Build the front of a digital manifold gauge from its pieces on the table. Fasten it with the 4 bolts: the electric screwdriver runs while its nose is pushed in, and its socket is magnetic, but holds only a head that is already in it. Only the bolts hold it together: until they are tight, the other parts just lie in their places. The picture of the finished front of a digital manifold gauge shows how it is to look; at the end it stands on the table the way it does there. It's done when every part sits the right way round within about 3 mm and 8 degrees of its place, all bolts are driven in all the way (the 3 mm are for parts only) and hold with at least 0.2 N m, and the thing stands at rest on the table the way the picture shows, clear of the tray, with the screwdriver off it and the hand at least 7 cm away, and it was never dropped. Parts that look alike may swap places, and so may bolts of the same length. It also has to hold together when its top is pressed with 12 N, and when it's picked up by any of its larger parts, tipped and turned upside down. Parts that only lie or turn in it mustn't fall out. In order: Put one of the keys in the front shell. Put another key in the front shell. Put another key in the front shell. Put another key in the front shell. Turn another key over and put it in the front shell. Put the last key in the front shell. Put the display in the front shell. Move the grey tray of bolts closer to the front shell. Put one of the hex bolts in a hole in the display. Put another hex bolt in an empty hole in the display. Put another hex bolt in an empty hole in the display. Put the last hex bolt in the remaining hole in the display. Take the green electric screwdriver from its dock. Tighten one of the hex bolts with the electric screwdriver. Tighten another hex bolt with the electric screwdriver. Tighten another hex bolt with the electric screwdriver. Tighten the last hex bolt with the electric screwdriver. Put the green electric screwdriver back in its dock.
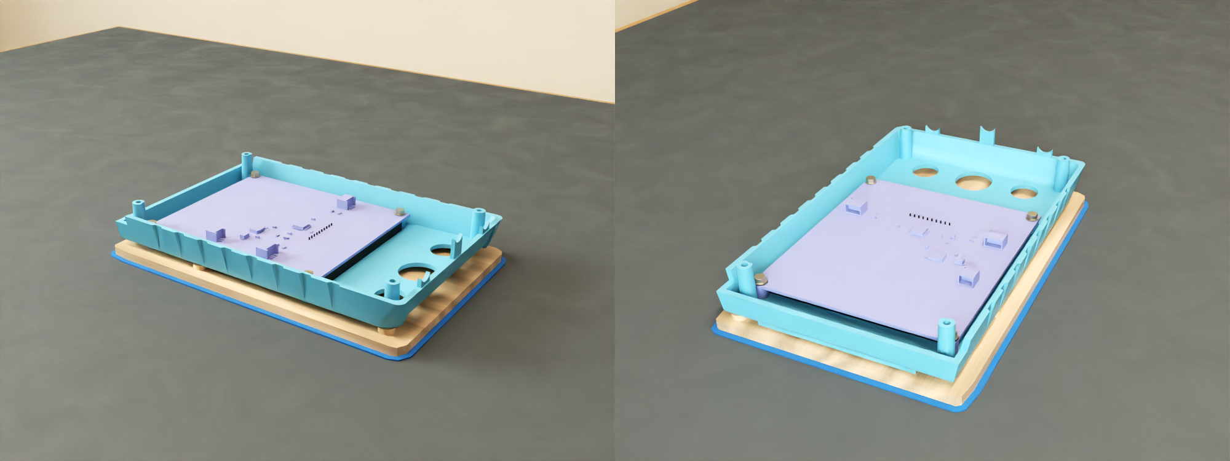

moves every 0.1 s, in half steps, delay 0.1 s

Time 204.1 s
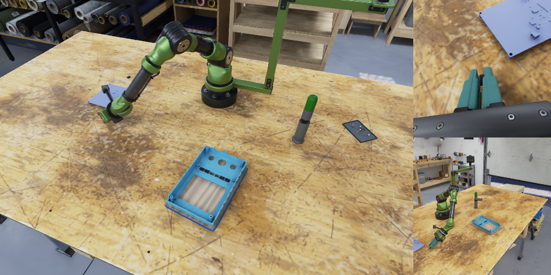C545 R387675450443565550566501575010e473584437

R538494429456540462500
R540496427450542464500
R541498429447542467500
R538498429446542473500
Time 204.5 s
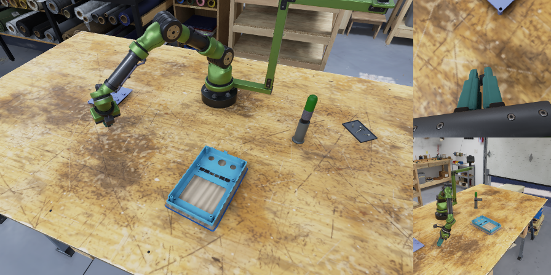C545 R396674433479592533587502549010e464580450

R538502429445542477500
R538504429442542482500
R538506429440542487500
R538506429440542489500
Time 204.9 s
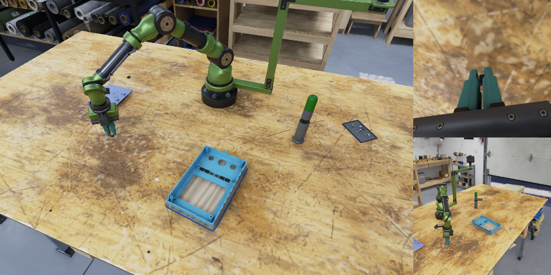C545 R403674420498600501597502524010e461578456

R538508434444540494500
R535514443449536497500
R527520458460528500500
R515522478479516500500
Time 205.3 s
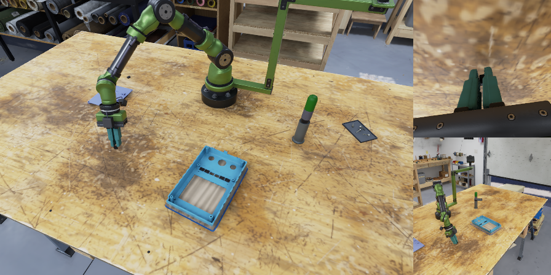C545 R411675406498592461600501495010e460574466

R507520493492506499514
R501512499
hold
R500502500
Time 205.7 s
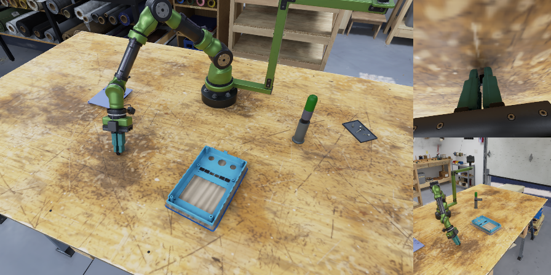C545 R413679403494587452599500488013e457575469

hold
hold
hold
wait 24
R500500500503500500500
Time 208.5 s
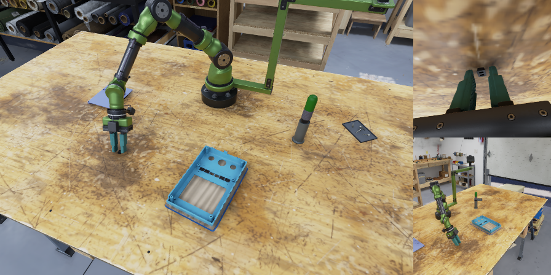C545 R413679403494588452599500488024e457575469

R501502499509500498500
R500502497517500498500
R499502496524500497500
R499500496531500496500
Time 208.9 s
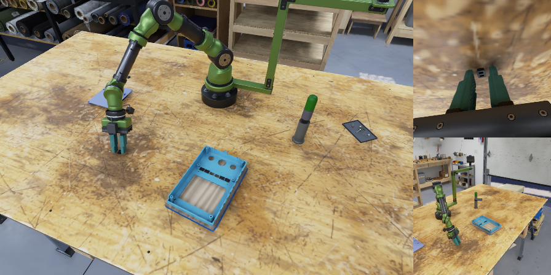C545 R413680402495591460599500488024e459575465

R500500494536500495500
R500500494534500496500
R499504496534500496500
R497504497533500498500
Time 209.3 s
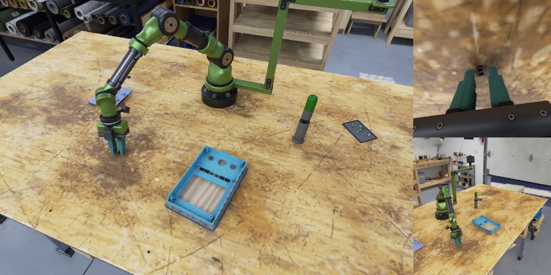C545 R413680401499599487599500488024e465580449

R500504497526500499500
R501504499517500498500
R501502499
hold
